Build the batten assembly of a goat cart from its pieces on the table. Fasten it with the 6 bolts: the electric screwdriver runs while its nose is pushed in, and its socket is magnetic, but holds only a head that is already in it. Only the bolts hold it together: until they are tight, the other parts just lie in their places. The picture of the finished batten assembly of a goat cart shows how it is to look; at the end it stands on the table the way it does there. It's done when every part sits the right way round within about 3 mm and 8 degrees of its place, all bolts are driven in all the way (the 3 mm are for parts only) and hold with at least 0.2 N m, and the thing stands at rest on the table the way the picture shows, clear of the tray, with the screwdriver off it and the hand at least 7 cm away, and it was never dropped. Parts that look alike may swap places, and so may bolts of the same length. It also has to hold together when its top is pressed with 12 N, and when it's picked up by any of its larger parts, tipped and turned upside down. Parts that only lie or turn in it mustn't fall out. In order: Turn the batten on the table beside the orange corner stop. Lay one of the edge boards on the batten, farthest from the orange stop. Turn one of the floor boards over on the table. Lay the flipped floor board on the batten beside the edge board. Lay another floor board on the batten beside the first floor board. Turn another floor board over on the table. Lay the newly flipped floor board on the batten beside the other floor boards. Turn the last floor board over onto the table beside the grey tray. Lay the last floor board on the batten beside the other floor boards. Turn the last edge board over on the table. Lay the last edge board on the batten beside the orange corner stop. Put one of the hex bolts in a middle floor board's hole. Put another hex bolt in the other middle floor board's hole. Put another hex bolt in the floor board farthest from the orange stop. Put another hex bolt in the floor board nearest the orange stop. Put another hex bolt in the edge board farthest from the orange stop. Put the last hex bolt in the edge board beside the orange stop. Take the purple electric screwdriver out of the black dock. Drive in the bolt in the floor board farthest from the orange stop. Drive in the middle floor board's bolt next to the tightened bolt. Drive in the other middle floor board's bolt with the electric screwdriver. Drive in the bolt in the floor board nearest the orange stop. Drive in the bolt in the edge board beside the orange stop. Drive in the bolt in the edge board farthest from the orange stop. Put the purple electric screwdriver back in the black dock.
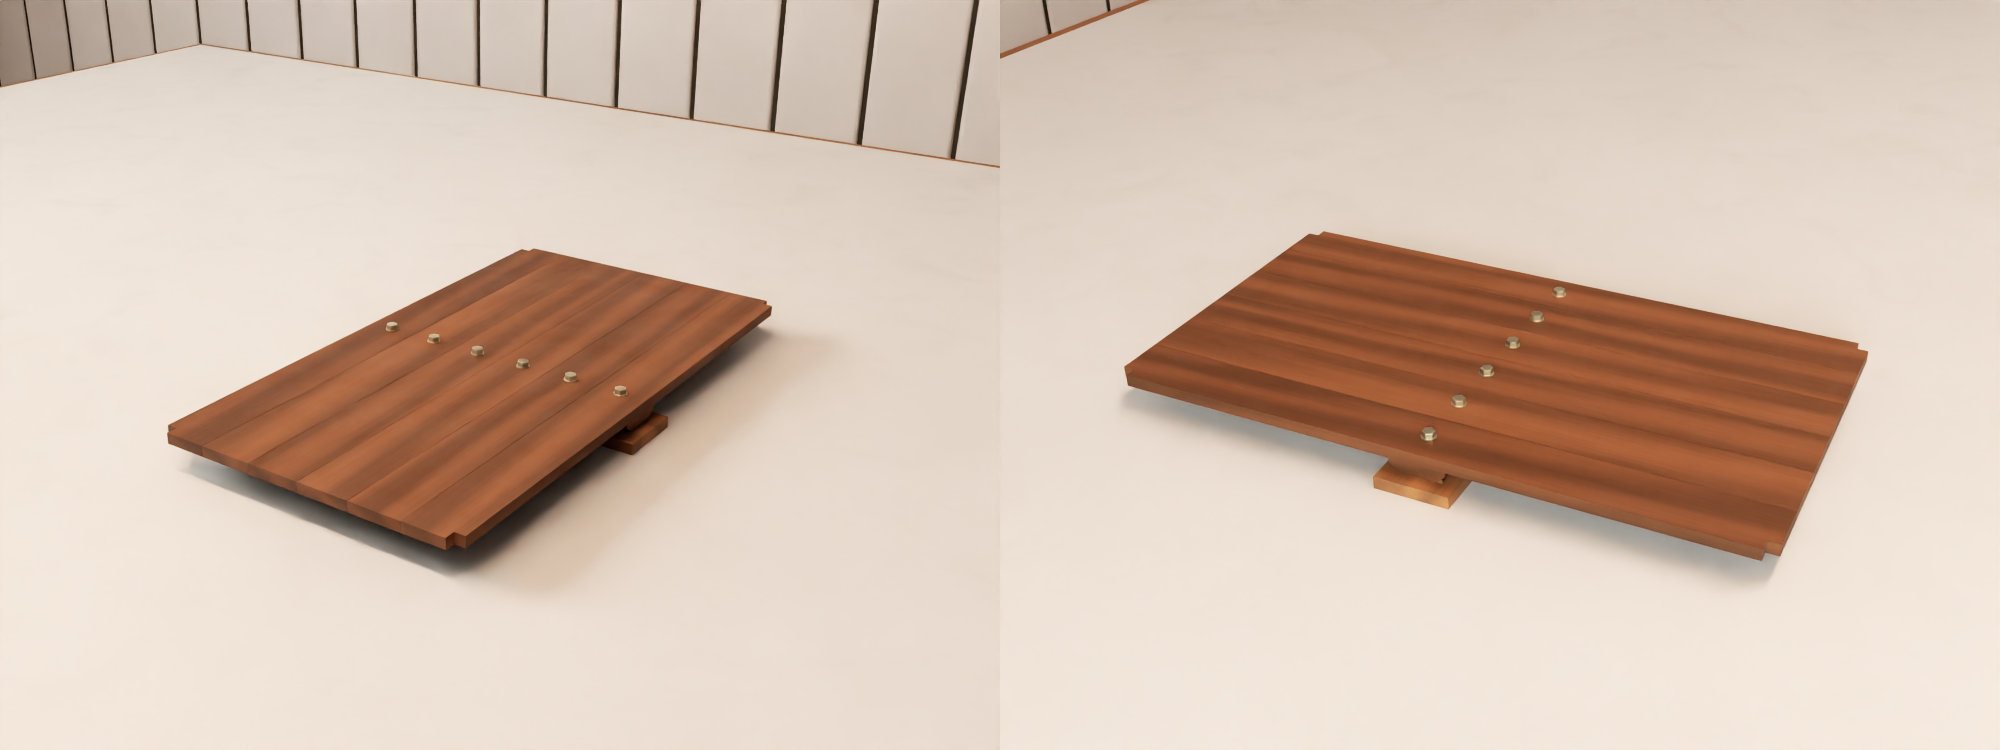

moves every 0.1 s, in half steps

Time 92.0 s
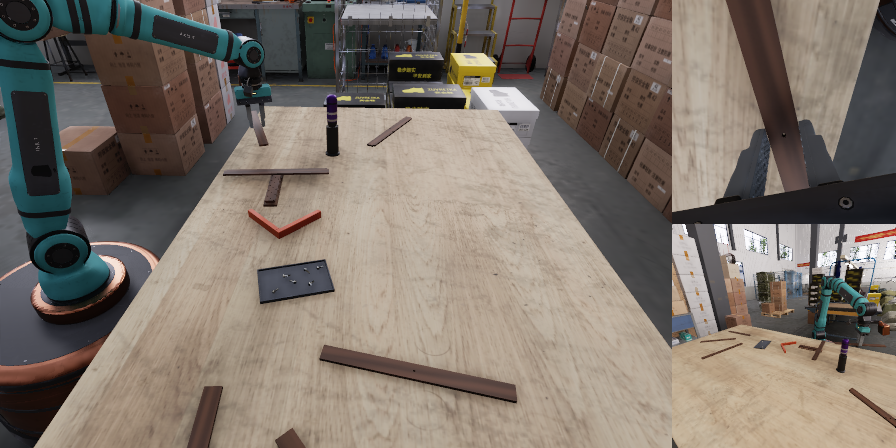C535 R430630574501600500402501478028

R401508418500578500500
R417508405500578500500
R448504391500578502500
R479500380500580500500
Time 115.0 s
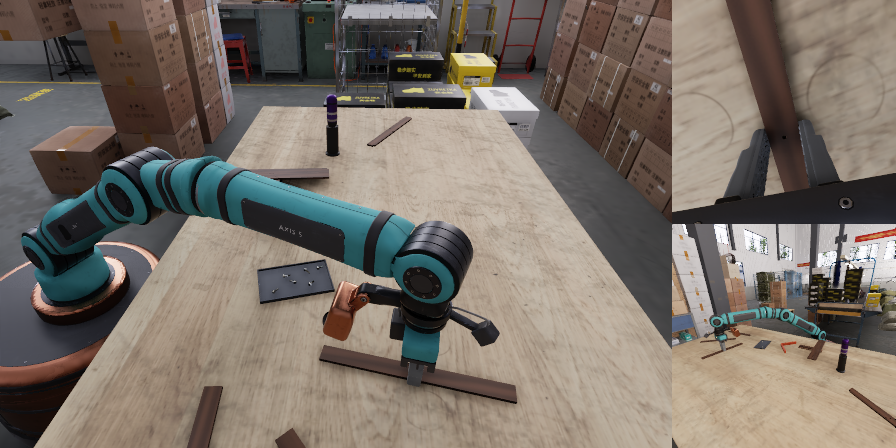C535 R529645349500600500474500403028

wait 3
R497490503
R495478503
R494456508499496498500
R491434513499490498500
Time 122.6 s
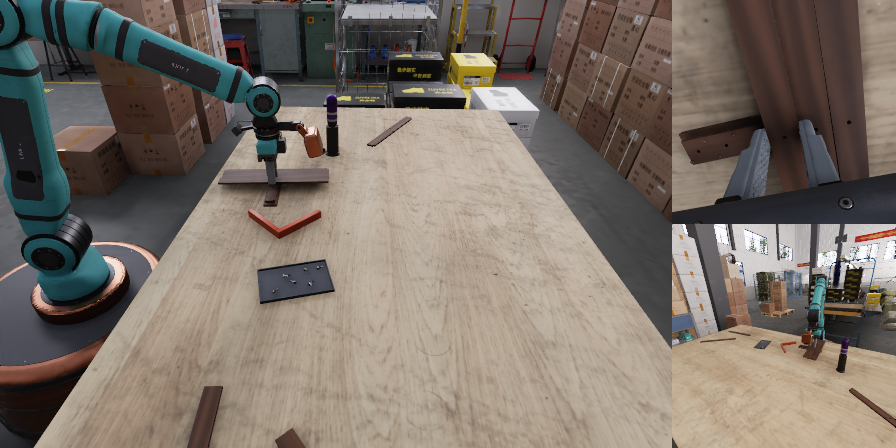C535 R454641502500600500500500600028

hold
hold
hold
hold
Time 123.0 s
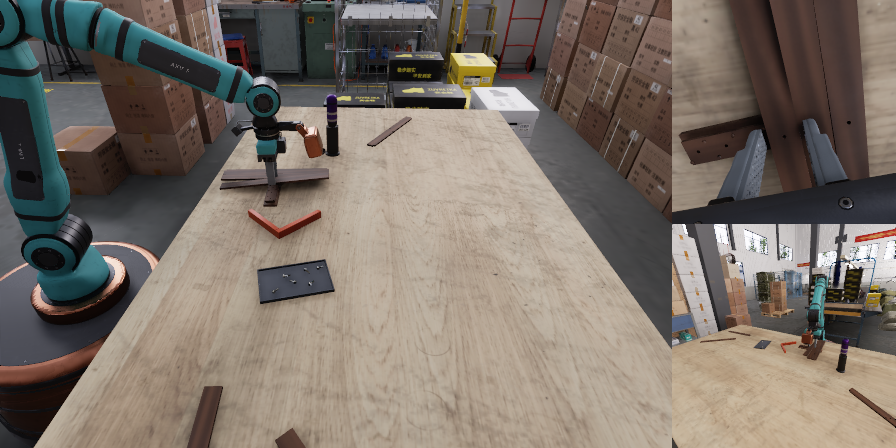C535 R454641502500600500500500600035

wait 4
R498496500
R500492500
R500488500500500498497
R502490500
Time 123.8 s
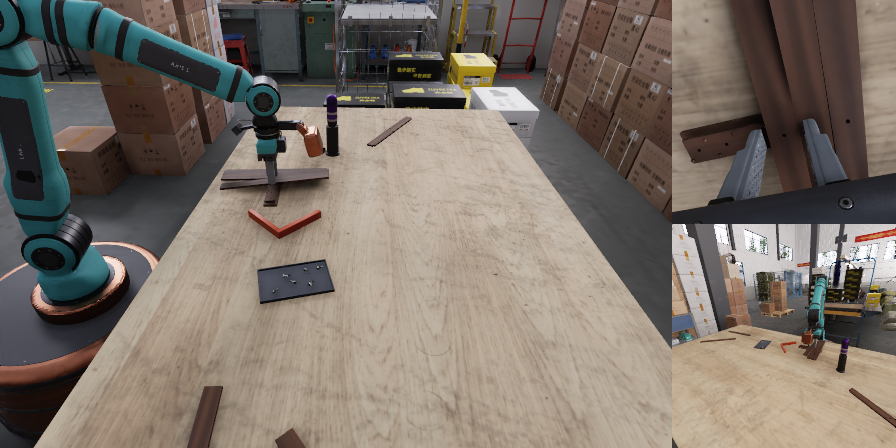C535 R454640502500600500500500600035

hold
R500498500500500500497
R498498500
R498498500500500500497
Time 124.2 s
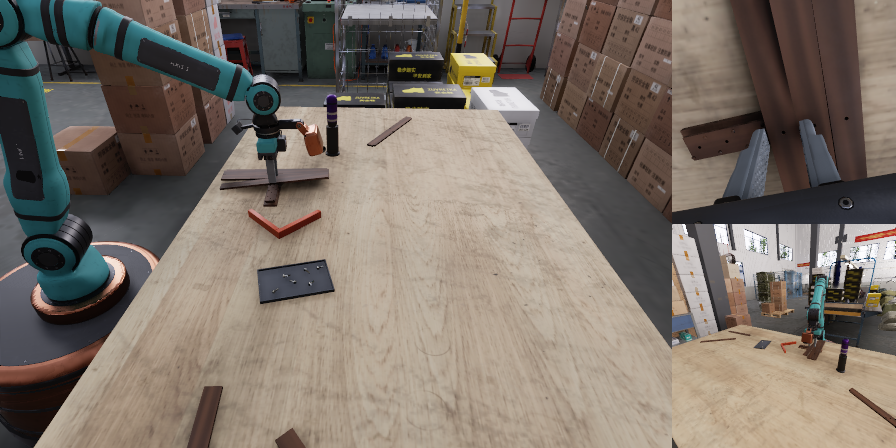C535 R454639502501600500501500600029

hold
R498498500500500500497
hold
R498498500500500500497
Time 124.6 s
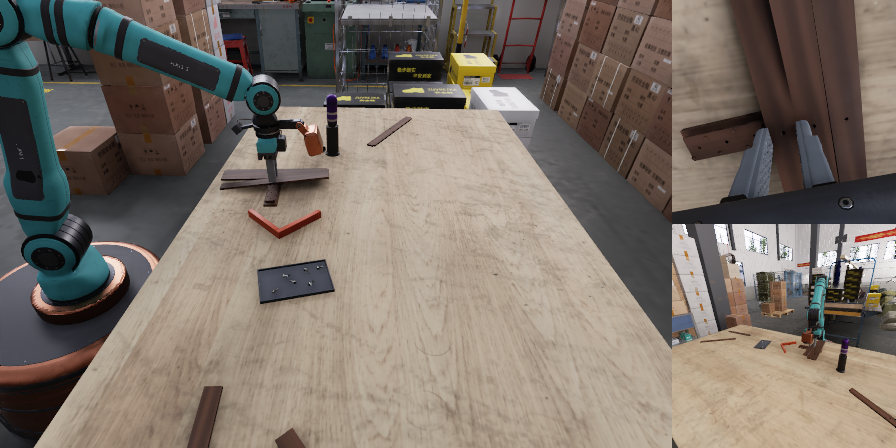C535 R454639502501600500501500600023

hold
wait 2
R498500500
R500504500
R500506500500500500503
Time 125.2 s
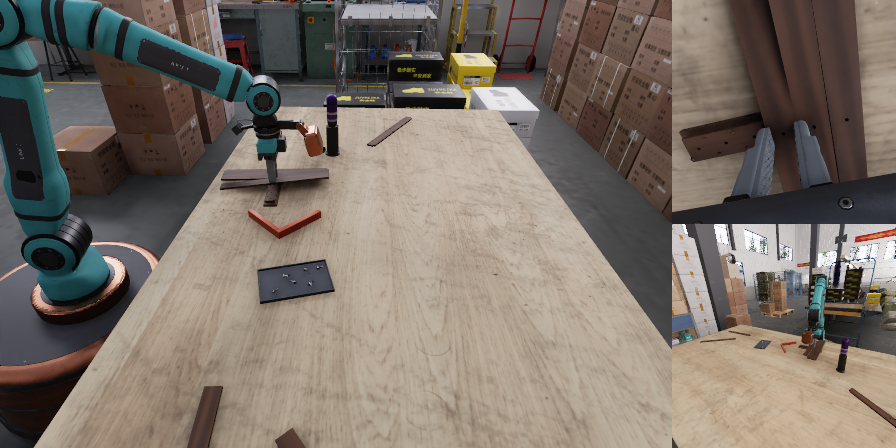C535 R454640502501600500501500600021

R500506500
R498504500500500500497
hold
hold
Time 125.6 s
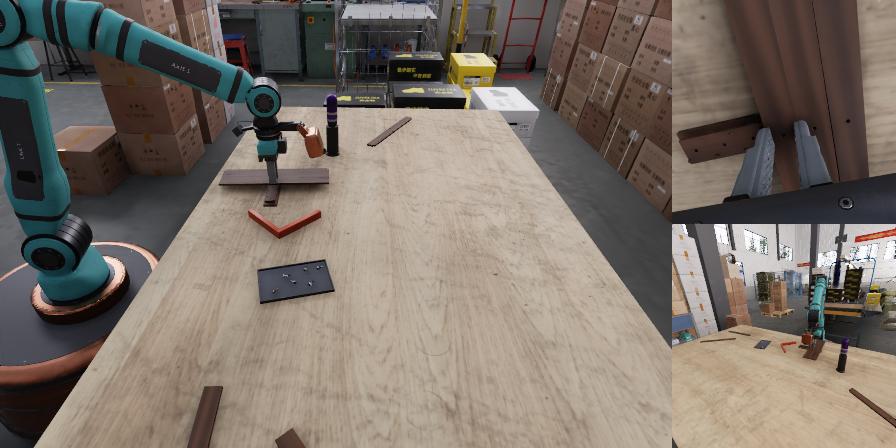C535 R454641502501600500500500600020

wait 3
R498498500500500500503
hold
R498498500500500500497
hold
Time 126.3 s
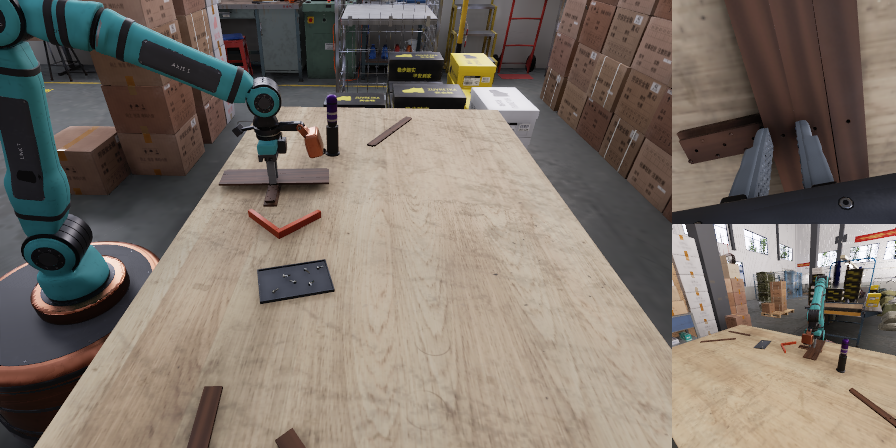C535 R454641502500600500500500600020

hold
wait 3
R498498500500500500503
hold
R498498498500500500497
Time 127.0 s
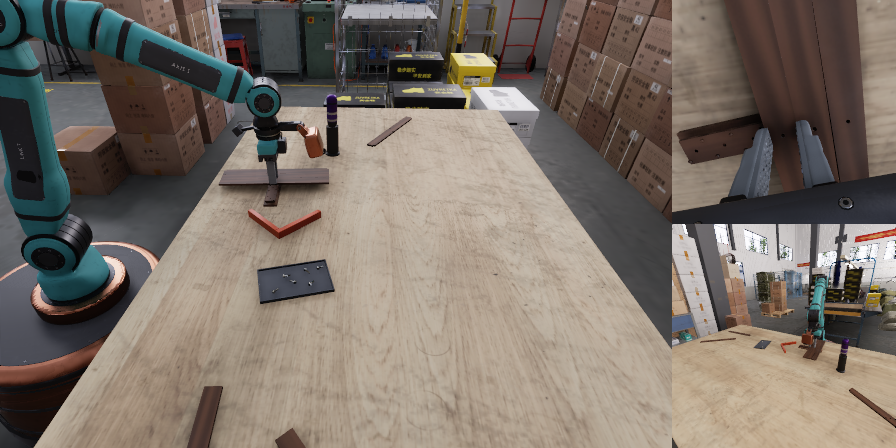C535 R454641502500600500500500600023

hold
hold
R498498500
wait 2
R498498500500500500503
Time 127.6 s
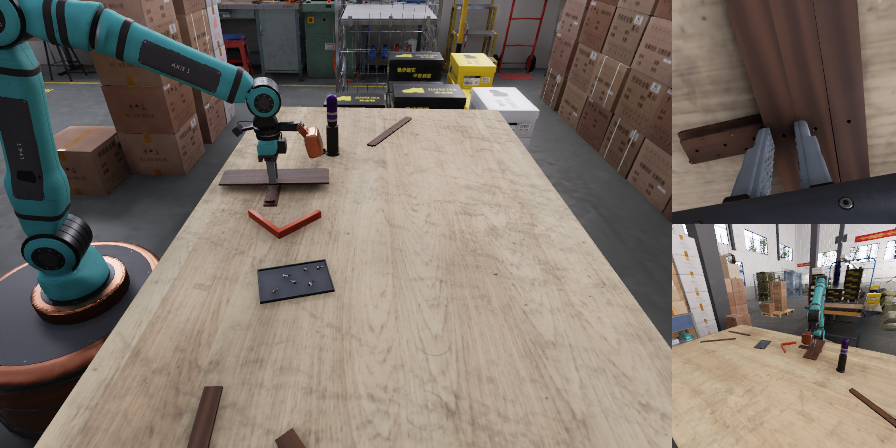C535 R454641502500600500500500600021

R498498500500500500503
R498498500500500500497
hold
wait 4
R500498500500500500503
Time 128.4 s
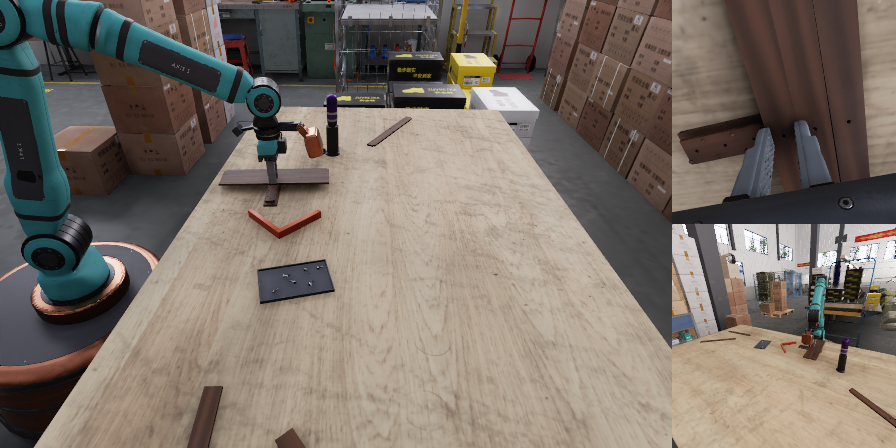C535 R454641502500600500501500600021

R500498500500500500503
R500498500500500500497
R498498500
hold
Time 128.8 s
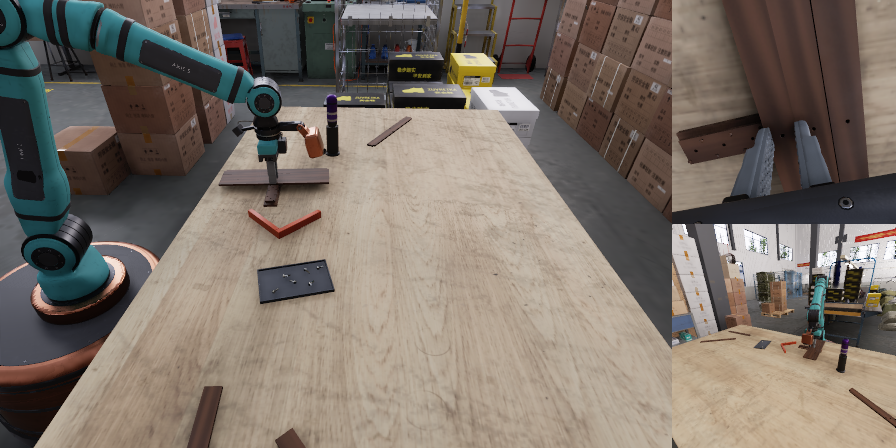C535 R454641502500600500500500600021

R498498500500500500497
hold
hold
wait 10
R498494500
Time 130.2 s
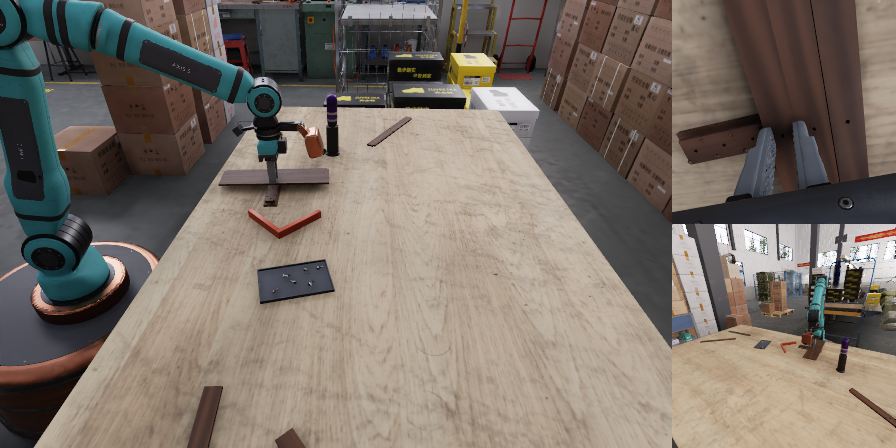C535 R454641502500600500500500600018

R498484500
R498464498
R498438494500504498500
R498420478500510498500
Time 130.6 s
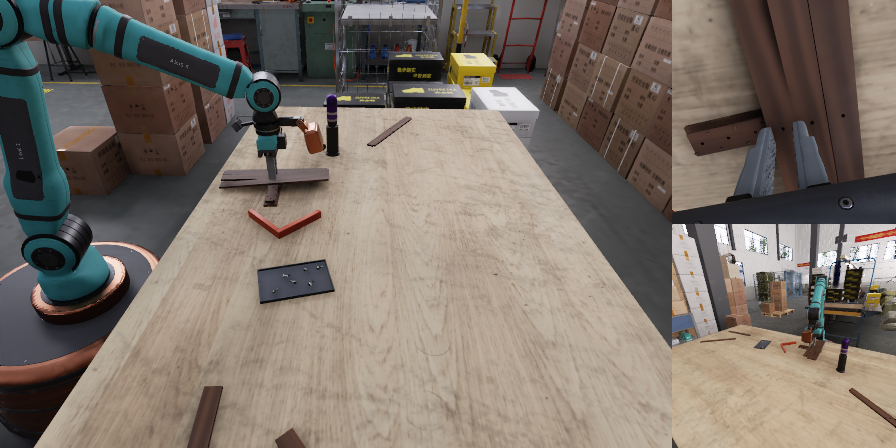C535 R454636502500600500501500600018

R495418444500516500500
R496432412500522500528
R498454386500528500500
R499468376500530500500
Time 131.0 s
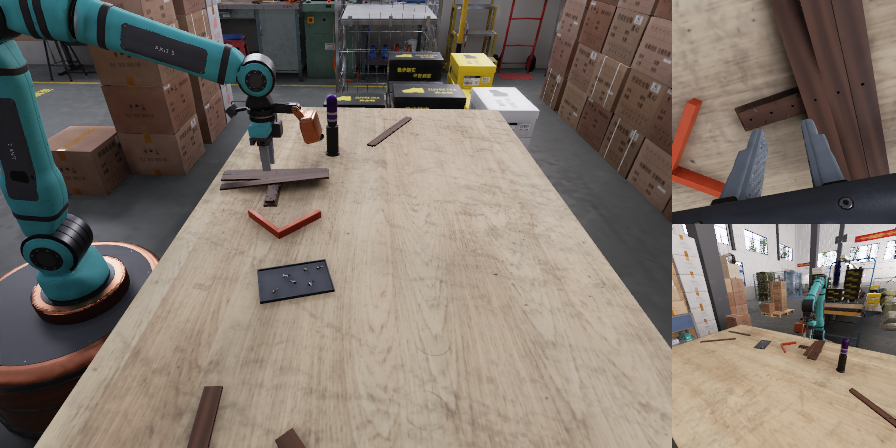C535 R454625492501600500511500599032

R497474369500532500500
R494476367500534500500
R492474368498538500500
R492474369498540501500
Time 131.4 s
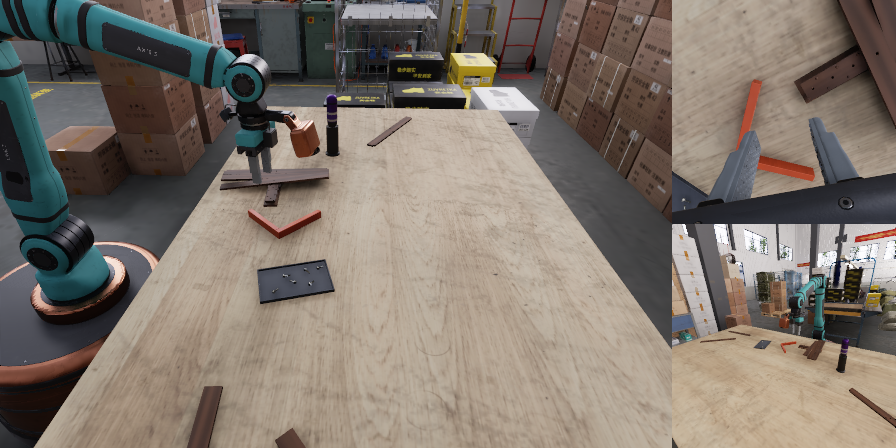C535 R453620466501600501533499594046

R492474369498542501500
R492476369498542501500
R494474367498542501500
R495472369497544499500
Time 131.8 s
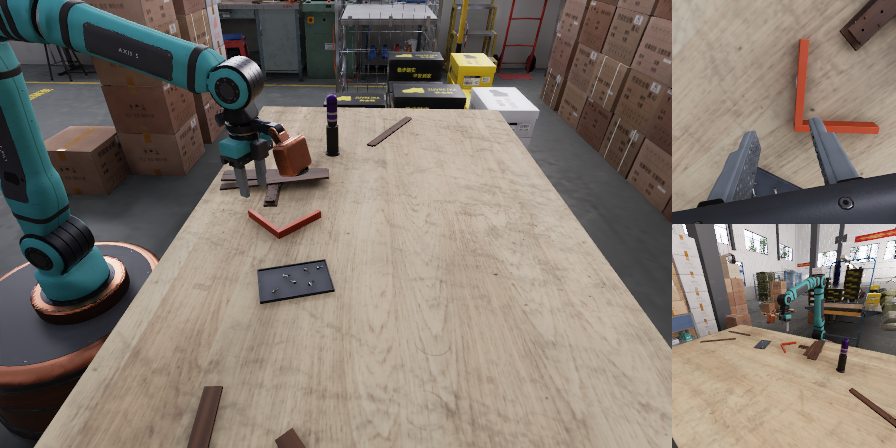C535 R452615443500600501556499583046

R498476369497544499500
R499476369497544500500
R497478368499544501500
R494474369499544501500
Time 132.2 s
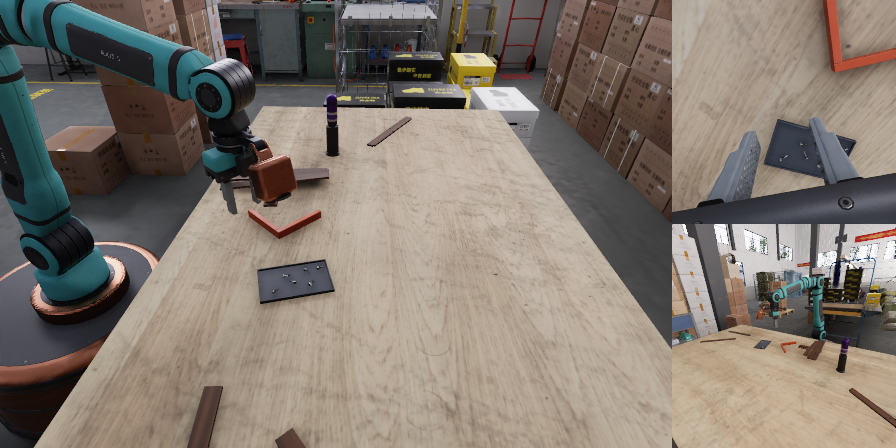C535 R452611420501600501576499565046

R491472369497544500500
R493474368497544500500
R494476370497542501500
R494478371500542500500
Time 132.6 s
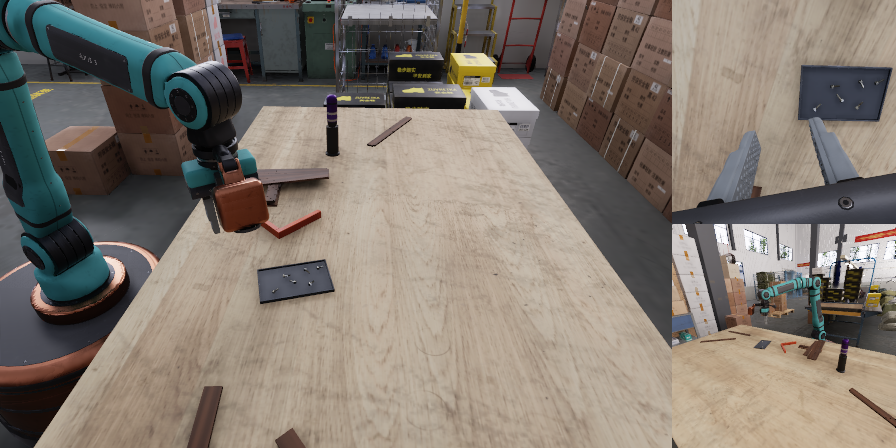C535 R451607400501600501589499545046

R494480371498540499500
R493480370498538499500
R494478368497536501500
R495478368499534502500
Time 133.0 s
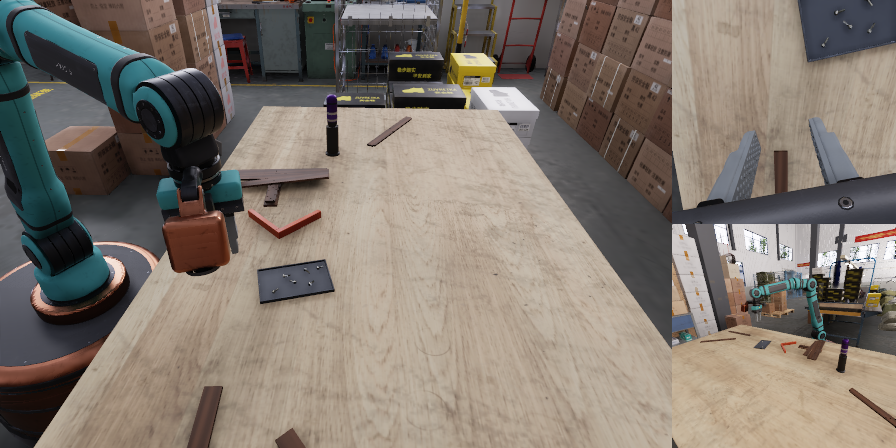C535 R450604374501600500598499520046

R494478370500530502500
R492480375498526500500
R494480385498522500500
R496482404498518500500
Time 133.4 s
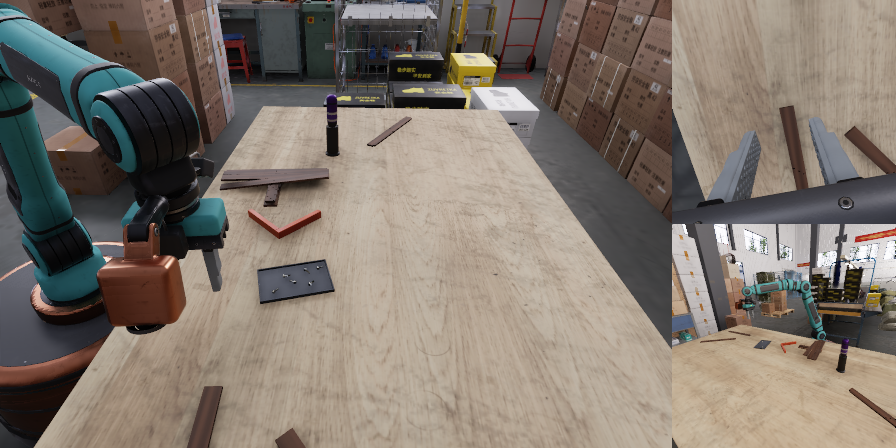C535 R450600351501600500600499503046

R500484432498512500500
R500488458498506500500
hold
hold
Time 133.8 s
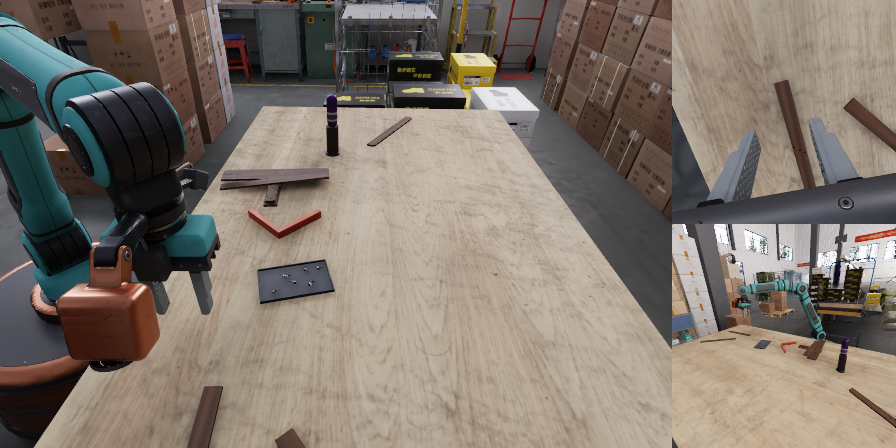C535 R450598342501600500600499497046

hold
hold
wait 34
R496494500
hold
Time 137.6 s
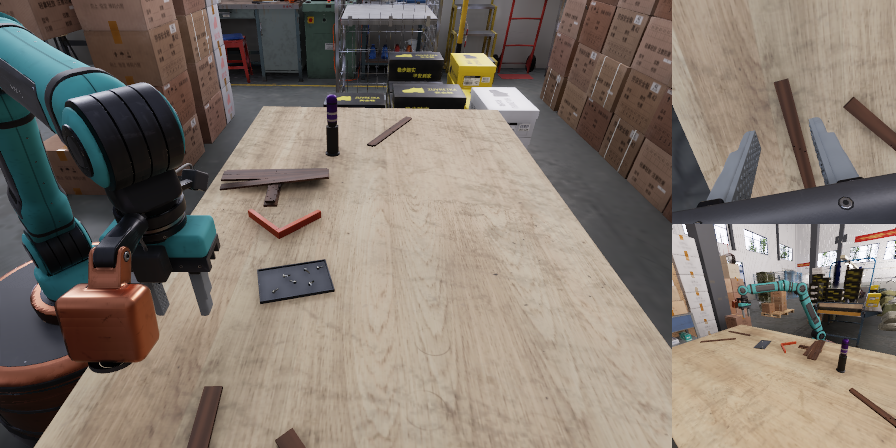C535 R450598341501600500600499498046

R494518498
R492554496
R492594494
R492614496500498500500
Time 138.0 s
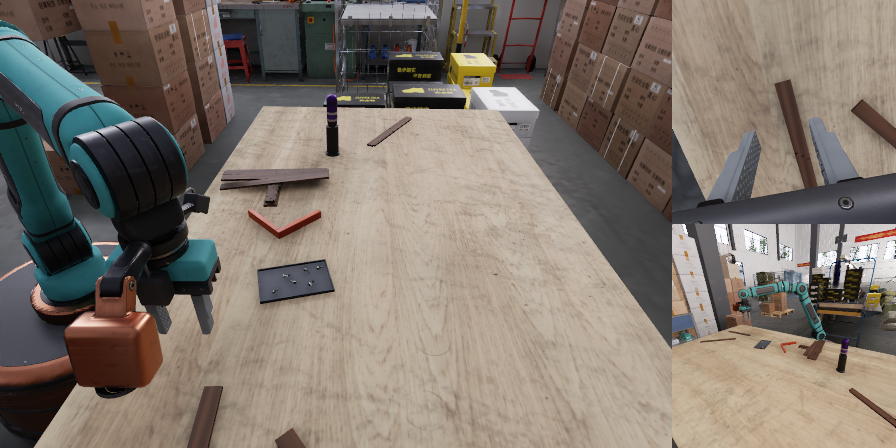C535 R449609340500600500600500498046

R492624496
R492626496500496500500
R494616496
R496602498
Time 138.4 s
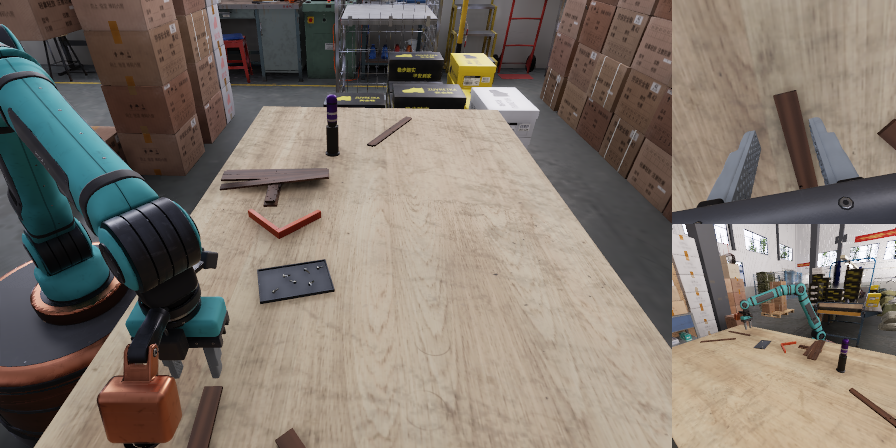C535 R448629339500600500600500499046

R498576500
R500550502
R500524502
R500508502
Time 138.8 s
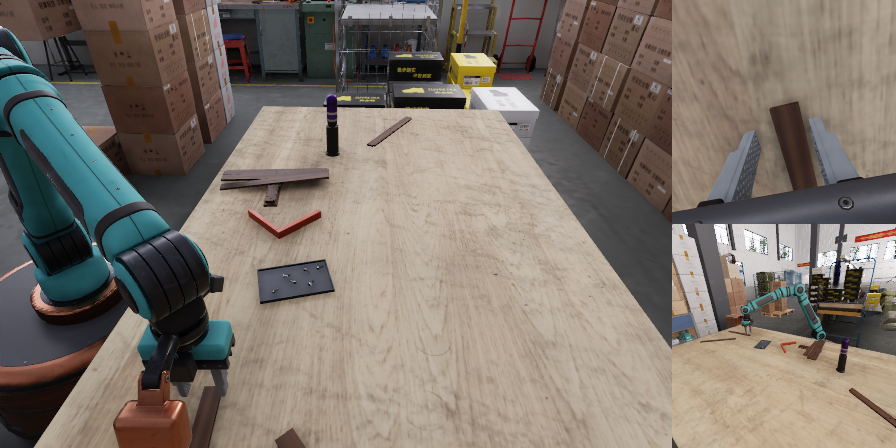C535 R448640339500600500600500499046

hold
hold
hold
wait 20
R498496502500500498496
